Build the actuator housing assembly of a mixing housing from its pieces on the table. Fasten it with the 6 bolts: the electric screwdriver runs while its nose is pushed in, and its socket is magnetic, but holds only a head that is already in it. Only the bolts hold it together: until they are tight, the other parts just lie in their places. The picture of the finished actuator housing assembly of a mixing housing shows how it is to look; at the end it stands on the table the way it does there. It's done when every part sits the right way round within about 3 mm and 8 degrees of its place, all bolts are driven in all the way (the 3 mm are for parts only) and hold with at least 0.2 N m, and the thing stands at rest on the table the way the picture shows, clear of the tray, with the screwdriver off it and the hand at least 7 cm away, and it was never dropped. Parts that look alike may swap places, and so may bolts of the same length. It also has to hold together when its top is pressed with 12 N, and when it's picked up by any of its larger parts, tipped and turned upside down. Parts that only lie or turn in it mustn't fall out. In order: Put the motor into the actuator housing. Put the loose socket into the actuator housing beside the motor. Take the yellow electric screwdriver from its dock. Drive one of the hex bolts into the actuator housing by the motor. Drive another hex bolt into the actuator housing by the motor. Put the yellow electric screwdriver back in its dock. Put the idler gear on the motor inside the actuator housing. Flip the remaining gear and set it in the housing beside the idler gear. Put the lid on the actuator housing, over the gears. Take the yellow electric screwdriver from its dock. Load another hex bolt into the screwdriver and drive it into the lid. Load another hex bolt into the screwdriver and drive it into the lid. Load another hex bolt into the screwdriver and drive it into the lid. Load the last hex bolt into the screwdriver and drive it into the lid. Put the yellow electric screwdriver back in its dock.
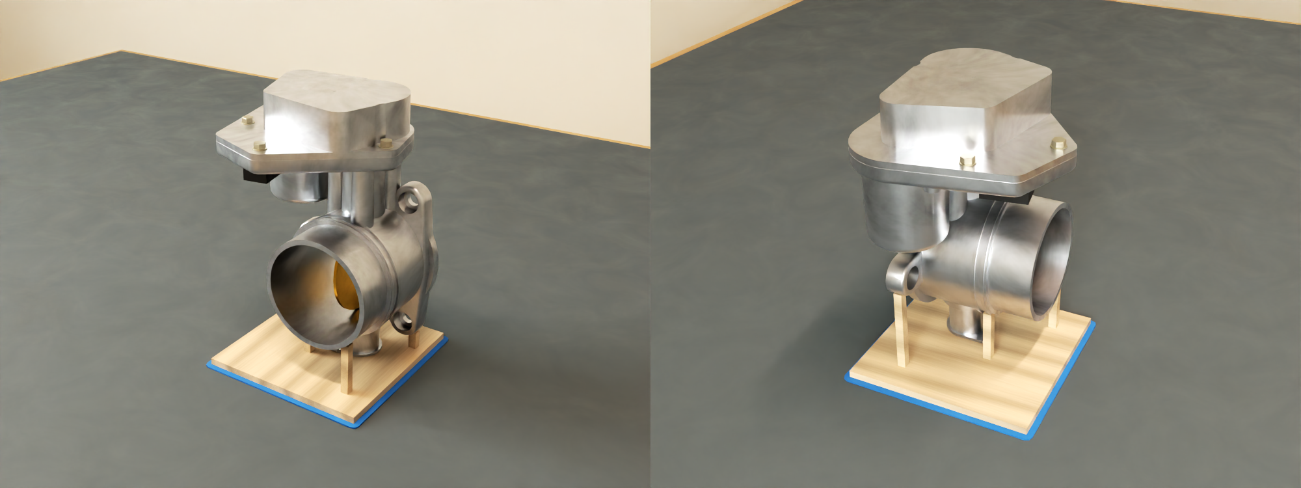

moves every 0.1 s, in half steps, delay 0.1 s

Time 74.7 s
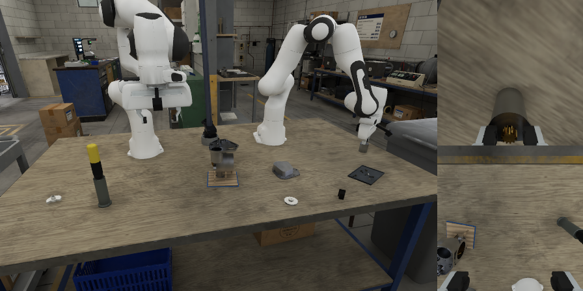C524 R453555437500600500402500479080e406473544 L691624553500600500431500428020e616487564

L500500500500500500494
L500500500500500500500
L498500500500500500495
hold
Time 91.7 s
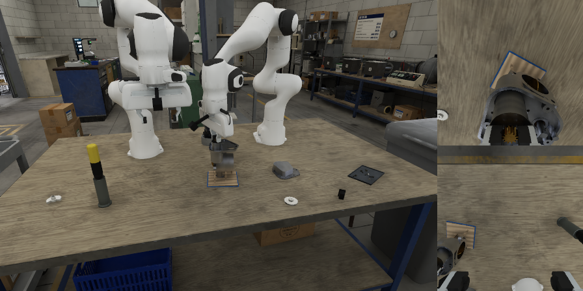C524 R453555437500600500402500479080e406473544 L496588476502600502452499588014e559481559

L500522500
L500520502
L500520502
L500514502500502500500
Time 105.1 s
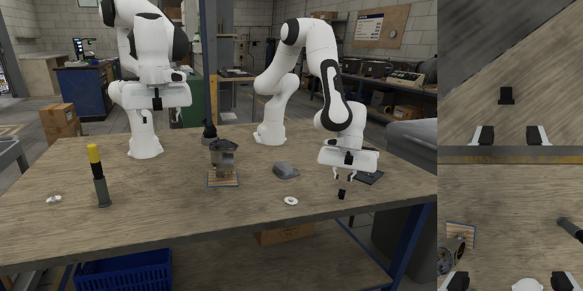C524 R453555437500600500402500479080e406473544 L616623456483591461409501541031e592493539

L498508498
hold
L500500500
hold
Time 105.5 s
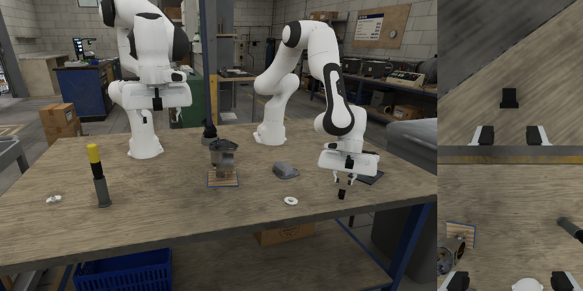C524 R453555437500600500402500479080e406473544 L616625455483591461409501541031e593494538

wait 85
L498504498
L498512498
L498522496500498500500
L499528492
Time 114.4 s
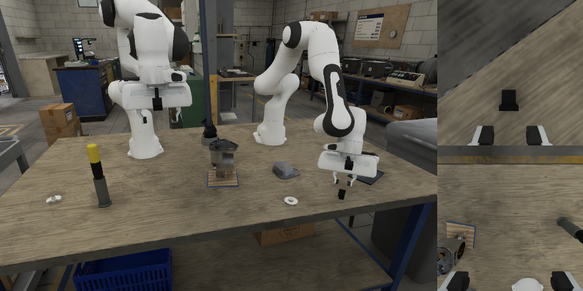C524 R453555437500600500402500479080e406473544 L616627455483591461408501540031e593496536

L497530492
L499528494
L498524496
L498516496
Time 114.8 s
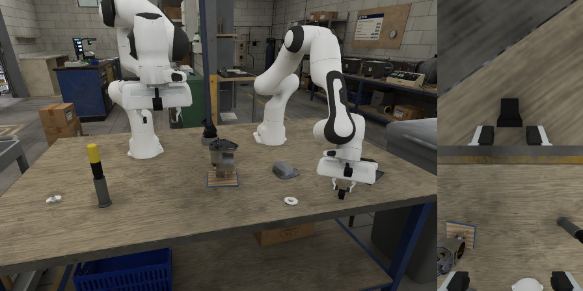C524 R453555437500600500402500479080e406473544 L615633453483591461408501540031e595500532

L500508498
hold
L500502500500500502500
L500500500500500502494
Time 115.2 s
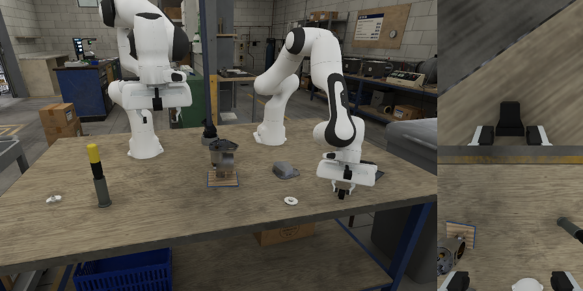C524 R453555437500600500402500479080e406473544 L615634453483591461408501540031e595501532

hold
L500500500500500500494
L500500500500500500494
L500500500500500500494
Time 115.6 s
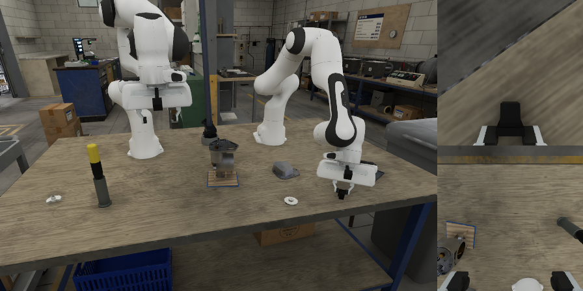C524 R453555437500600500402500479080e406473544 L616634453483590461408500540021e596501532

hold
hold
L500500500500500500494
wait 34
R494502501500498500466 L500498500500500500490
R480506502500494500500 L500492500
R459510504500490500500 L496480500500498500500
R433516505500482500500 L490466503502494504500
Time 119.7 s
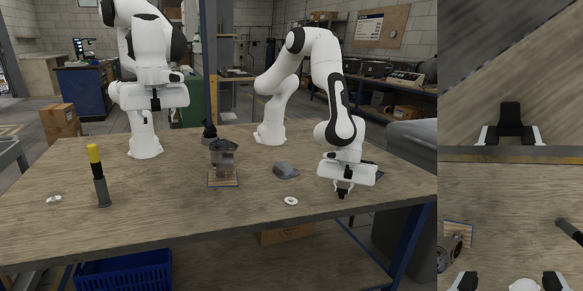C524 R450556437500600500403500476056e406473544 L615633453483590461408500540021e595501532

R413518507500476500500 L475452505505488511500
R401518508500474500500 L457442510508480519500
R398518512500474500500 L436436512513472526500
R398518514500474500500 L426436514517466530500
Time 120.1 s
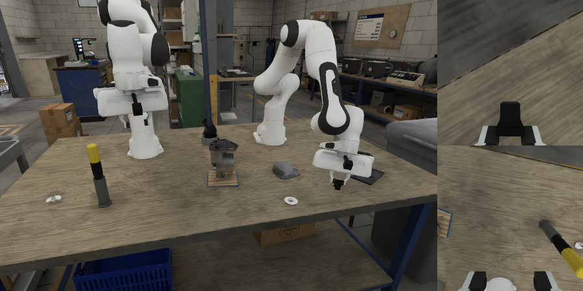C524 R429560439500600500410500456046e401472550 L607621455477590463404486525021e589491540

R400518514500474500500 L420438516519464532500
R402520512500472502500 L418438520521462534500
R400524510500474502500 L415438521523462535500
R402526510500474500500 L411442521525462535500
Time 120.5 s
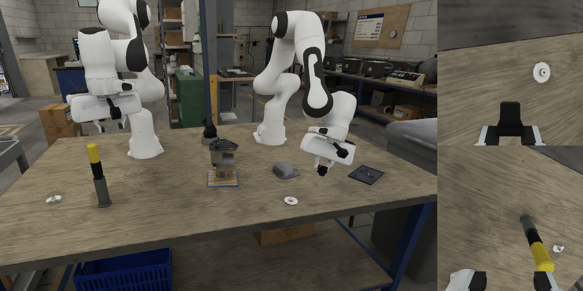C524 R407565442500600500421500439046e398472554 L589607459465588468408461493021e582482552

R415530507500478500500 L410446519527462535500
R435534505500484502500 L410448519529462535500
R459534504500490502500 L412452519531462535500
R479528504 L410456519533462536500
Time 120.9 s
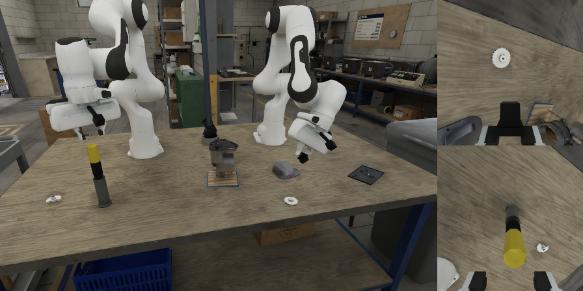C524 R393572443500600500430500428046e396472553 L570596463452584473428445458021e578477562

R494518501 L410460519534462536500
R500508500 L408464519537462534500
L407468521539462532500
L405472520541464532500
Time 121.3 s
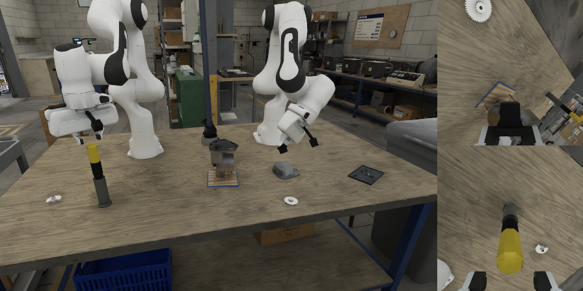C524 R392574444500600500430500428046e396472552 L551589468440577479459448425021e575475568

L405476520541466532500
L407480521541468530500
L409482523543468531500
L409488525545468529500
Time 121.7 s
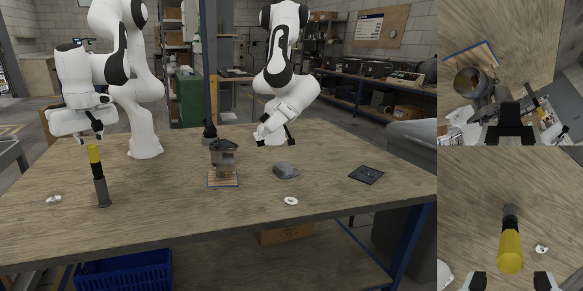C524 R392574444500600500430500428046e396472552 L531584472428568485491470405021e573475570

L409496523545470529500
L414502519543474527500
L428510513538478522500
L447518509529486515500
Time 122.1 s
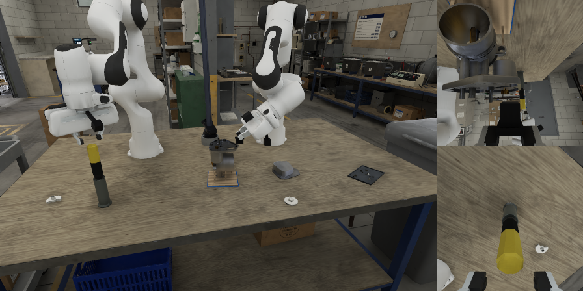C524 R392574444500600500430500428046e396472552 L513584477419558490514503401021e570476567

L469524507517492510500
L488520503
L498514502
hold
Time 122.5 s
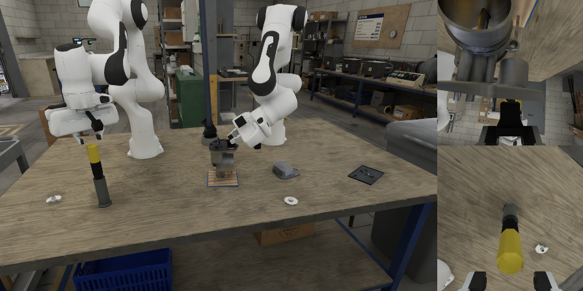C524 R392574444500600500430500428046e396472552 L509588478417555491517511402021e569477563

hold
hold
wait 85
R500504500 L500502500502498500500
R500510500 L502506500
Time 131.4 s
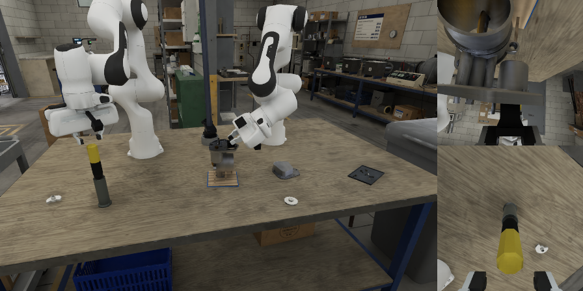C524 R392574444500600500430500428046e396472552 L509589478417555491517511402021e569477563

R500522500 L502510500
R500530502 L502510500
R498536502 L500508498
R498538500
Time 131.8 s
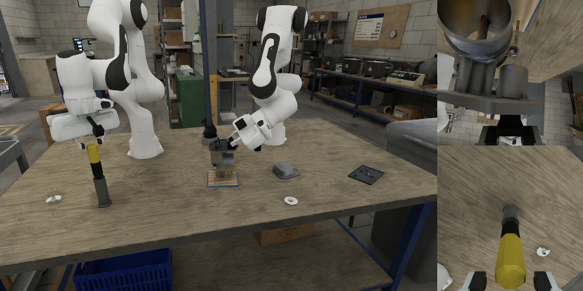C524 R392579444500600500430500428046e396472549 L509590478417555491518511402021e569478562

R500540502 L500502498498500500500
R502536502 L500502498494500497500
R500528500 L500502500488500497500
R500520498 L502502502486500497500
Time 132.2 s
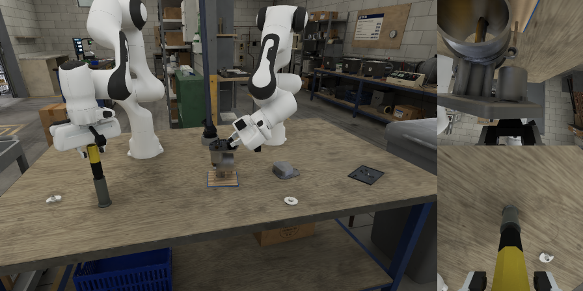C524 R392587444500600500430500428046e397472544 L509591478417556490518509402021e569478562

R500510500 L502502502488500499500
L500502502490500499500
R500502500 L500502502492500497500
R500502500
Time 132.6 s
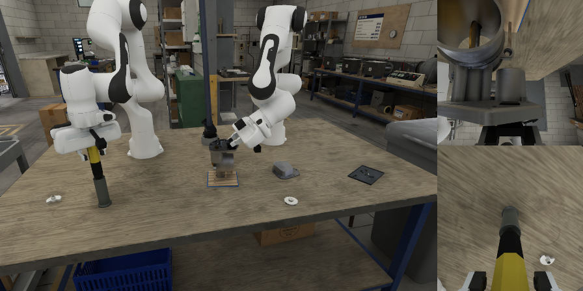C524 R392589444500600500430500428046e397473543 L509592478418555485518500402021e569478563

L500500500500500500500
R500502500500500500460
R500502500500500500460
R500502500500500500460
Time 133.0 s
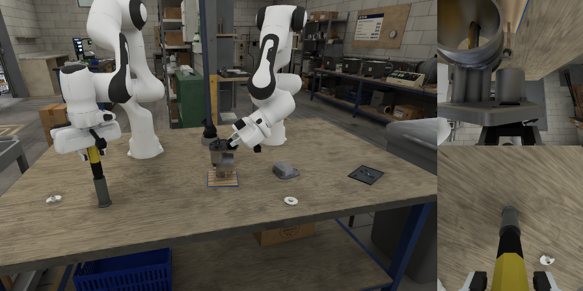C524 R392589444500600500430500429031e397473542 L509592478418556485518499402021e569478563

R500502500500500500469
hold
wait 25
L500506500
L500514500
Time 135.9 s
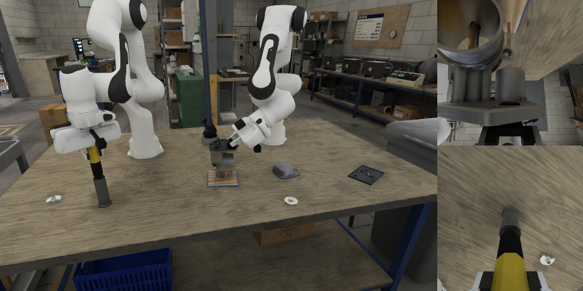C524 R392589444500600500430500429030e397473542 L509592478418556485518499402021e568478563

L500516500
L500510500
L500506500
hold
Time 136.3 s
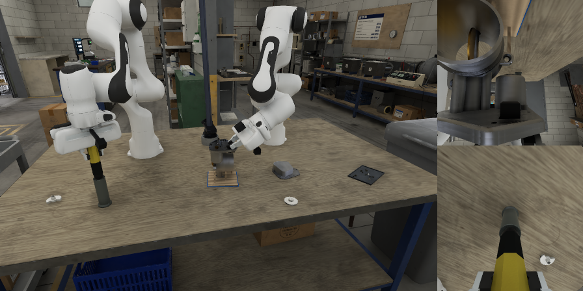C524 R392589444500600500430500429030e397473542 L509595479418556485518499402021e568478561

hold
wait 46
L500500500500500500514
L500500500500500500504
hold
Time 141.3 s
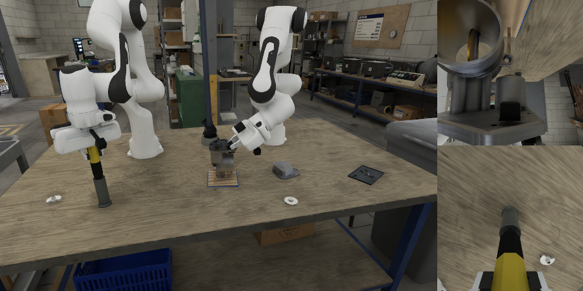C524 R392589444500600500430500429030e397473542 L509595479418556485518500402032e568478561

L500500496
L500498496
L500492500
L500484500
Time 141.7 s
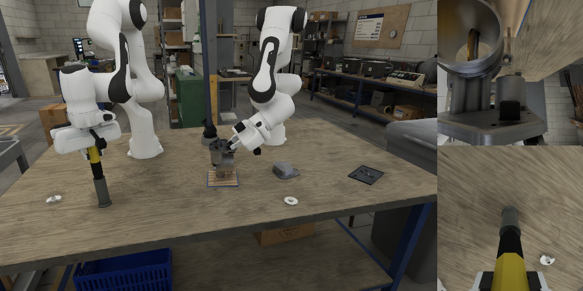C524 R392589444500600500430500429030e397473542 L509594478418556485518500402025e568478561

L502472498
L506464497502500500485
L525468489506496497500
L546486479511494493500
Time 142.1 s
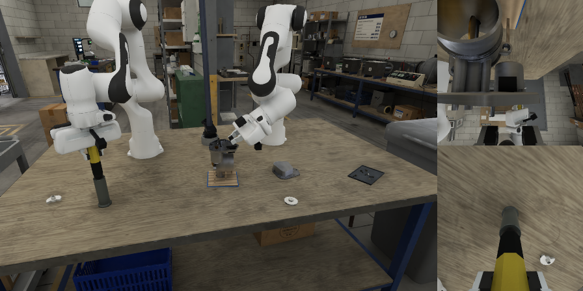C524 R392589444500600500430500429030e397473542 L510588478418556485518500402015e569477565

L572502469513492489500
L588514465515490488500
L600520462517488488500
L602522464517488488500
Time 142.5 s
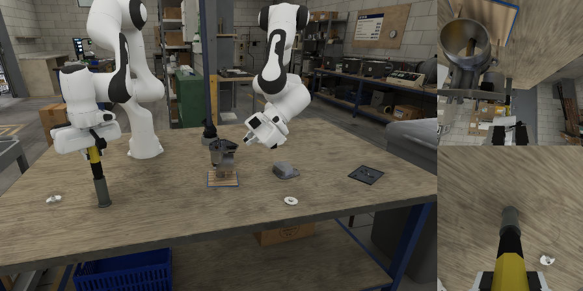C524 R392589444500600500430500429030e397473542 L526589471424564486526509404010e572477565

L604524469518486486500
L603526473518484484500
L605528479518484484500
L605528481516484486500
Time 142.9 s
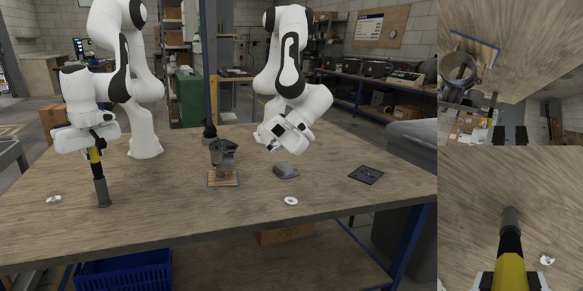C524 R392589444500600500430500429030e397473542 L548594465433573488537519409010e576478560

L604528487516484486500
L606528489516482484500
L607526495516482482500
L607526499516482484500
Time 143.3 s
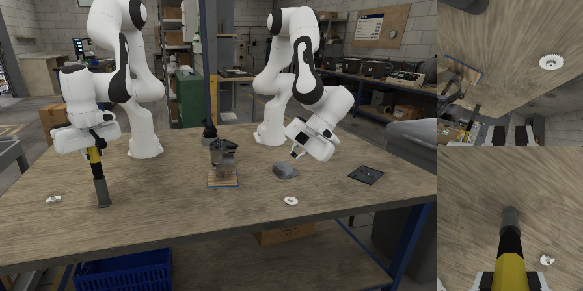C524 R392589444500600500430500429030e397473542 L571600462443581489550524417010e580481555

L604526505514482483500
L601530511514480483500
L601528514514480481500
L602526523514480481500
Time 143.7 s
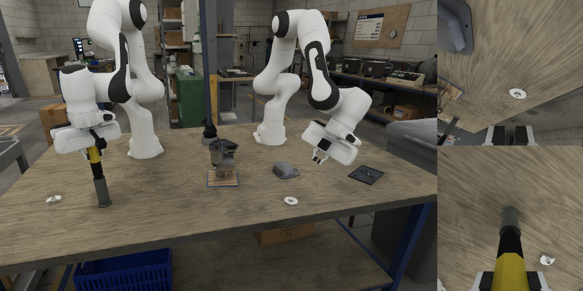C524 R392589444500600500430500429030e397473542 L596607463456590492566526430010e585483551

L598528528512480483500
L597530534512480483500
L594530540512480483500
L596526542510480481500
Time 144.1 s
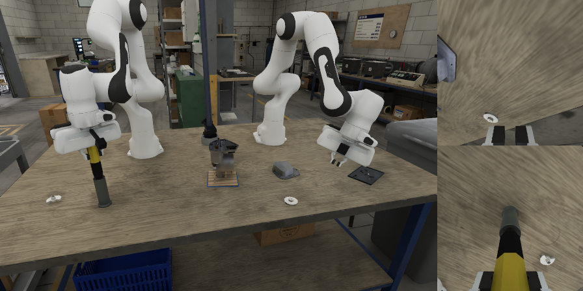C524 R392589444500600500430500429030e397473542 L615612469467594494577523441010e588485549

L596526546508480483500
L594526548508480483500
L593524552508480483500
L591522554508480483500
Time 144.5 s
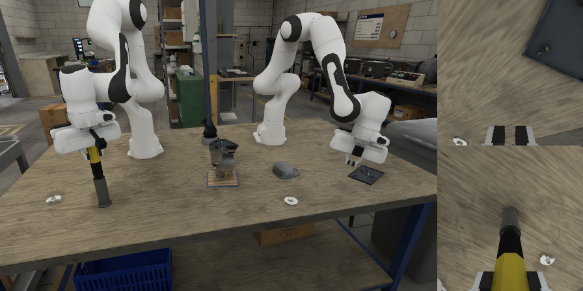C524 R392589444500600500430500429030e397473542 L638618480481598496589515456010e592487547

L590522560508480483500
L586520559506482483500
L582522561504482484500
L574526560504482484500
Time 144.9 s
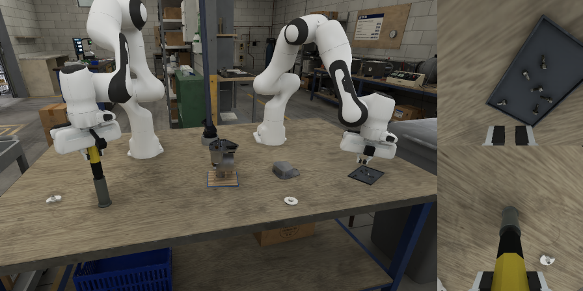C524 R392589444500600500430500429030e397473542 L656622493493600499595506470010e596489545

L559532548503486488500
L539536534503492492500
L520532518501496494500
L505524507
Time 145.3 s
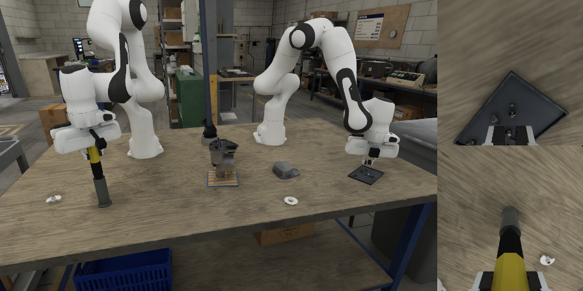C524 R392589444500600500430500429030e397473542 L666629501500600500597500477010e600493541

L500514502
hold
hold
hold
hold
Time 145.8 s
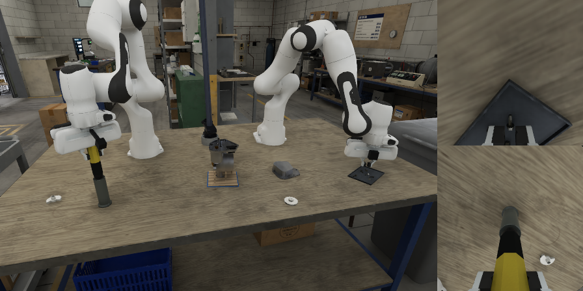C524 R392589444500600500430500429030e397473542 L666631501500600500597500477010e601494540

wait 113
L500506500500498500500
L500514500500496500500
L500520502
L502518500500498500500
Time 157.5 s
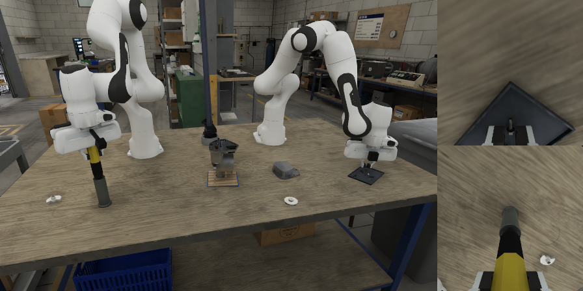C524 R392589444500600500430500429030e397473542 L666634501500600500598500479010e601496539

L502514500
L500510500
hold
L500502500
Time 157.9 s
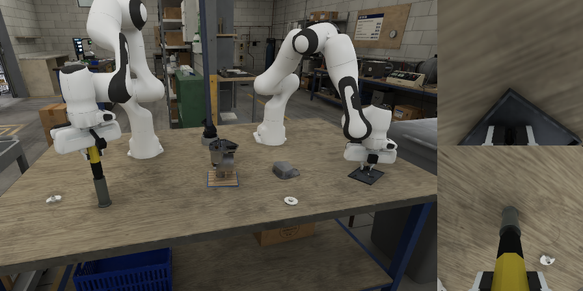C524 R392589444500600500430500429030e397473542 L666636501500600500598500480010e602497538

hold
hold
L500500500500500500496
hold
L500500500500500500497
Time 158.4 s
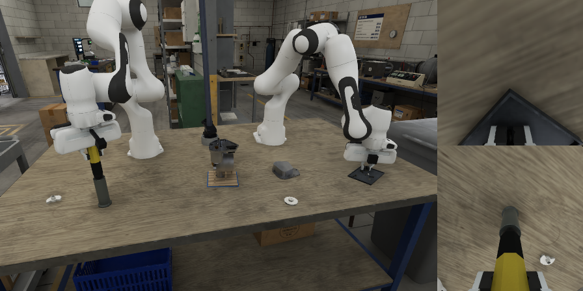C524 R392589444500600500430500429030e397473542 L666636501500600500598500480003e602498538

hold
hold
L500500500500500500497
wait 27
R500500500 L500498500
R500496500 L500492500
R500484500 L496482500500500502500
R500458500 L484468498501504506500
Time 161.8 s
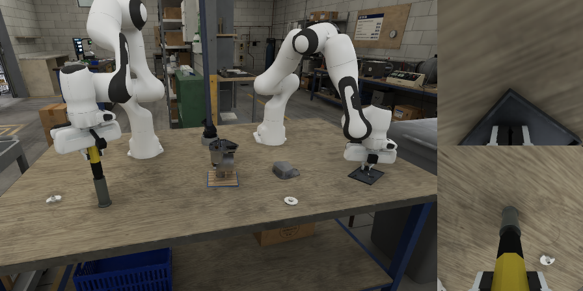C524 R392589444500600500430500429030e397473543 L666635501500600500598500480003e602496539

R500430500 L466458496501510510500
R500408498 L441452492500520516500
R502398498 L419452490498526524500
R508400499500498500500 L405452486497530528500
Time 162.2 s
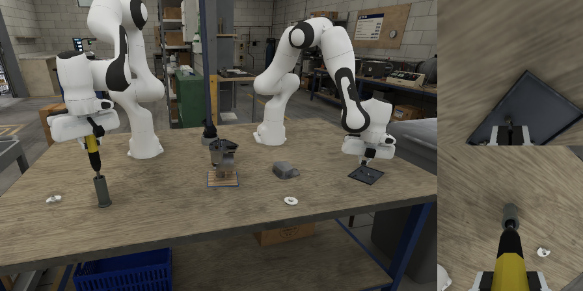C524 R392573444500600500430500428030e396472554 L656626500491600500595509469003e597488547

R524412500 L401454486497532530500
R554436502502494500500 L399456484495532532500
R582458502502492500500 L397456483493530533500
R598474504500490500500 L397458487491530533500
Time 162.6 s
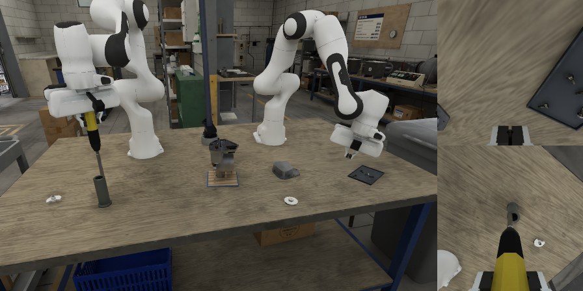C524 R400558444500600500432500426030e396472559 L635616497470595501582526448003e593482556

R606476507498490500500 L397462489489530533500
R607480511500490500500 L397464487487530533500
R605480513500490500500 L397462485485530533500
R605480511500488498500 L397464483482528534500
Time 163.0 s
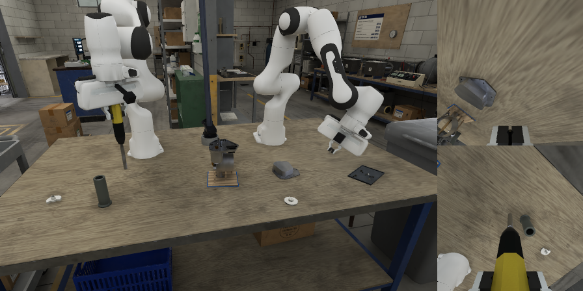C524 R422553446499600500437500422030e397472560 L613608495450587502560537429003e590478562

R605480511500488498500 L395466483480526534500
R605480513500490500500 L393468485480526534500
R605480515500490500500 L393466487478524534500
R605480519500488498500 L395468487476524534500
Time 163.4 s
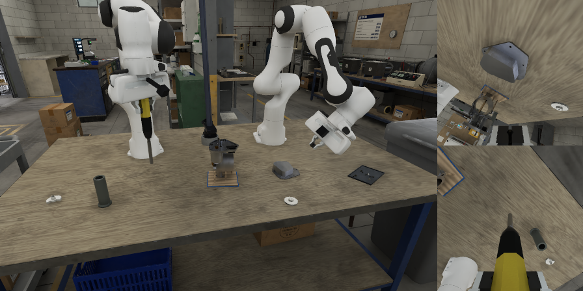C524 R445549449499600500444500417030e400472557 L591601492431573503535537414003e587477564

R604482523500488498500 L395468485474522536500
R606480527500488500500 L393472485474520536500
R606478529500490500500 L393476487472518535500
R603478531500490498500 L393480489470516535500
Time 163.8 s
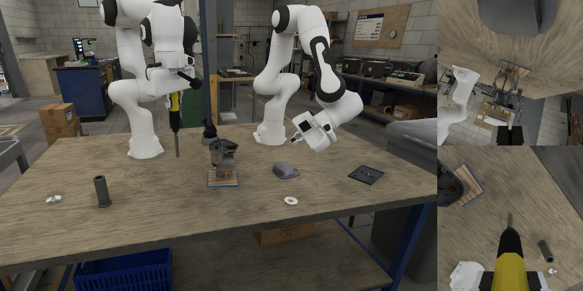C524 R467545454499600500451500413030e404472553 L569595489416555504512526404003e584477563

R603478531500488498500 L395482489470516535500
R601478537500488500500 L397484489473514531500
R596478540500488500500 L407482490477510528500
R596476542500488498500 L424482492484504520500
